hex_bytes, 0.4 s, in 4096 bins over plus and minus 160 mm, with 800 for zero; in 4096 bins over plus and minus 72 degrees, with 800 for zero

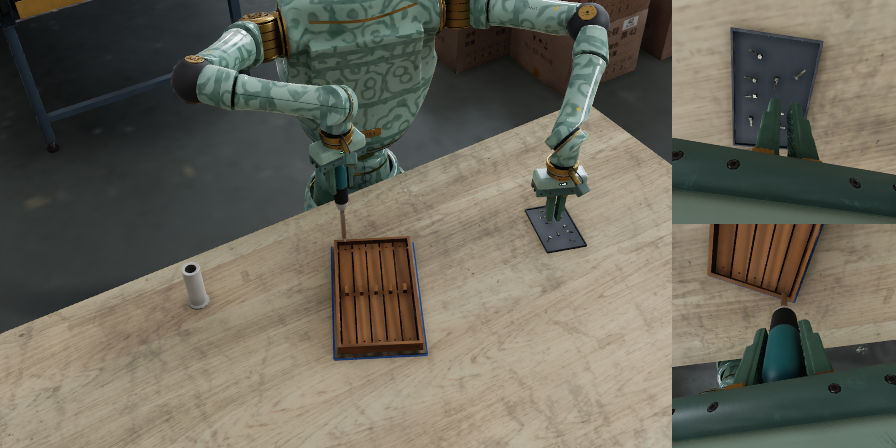R -53 1157 1323, 1 100 0, -85 1 -53, 31. L 431 1322 1374, -2 100 -8, -100 -3 -9, 9. Base. Camera 1374, -4 69 72, 100 5 0

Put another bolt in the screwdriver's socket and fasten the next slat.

800800800800800800FFF85377E84A8107977FAEA3800800800
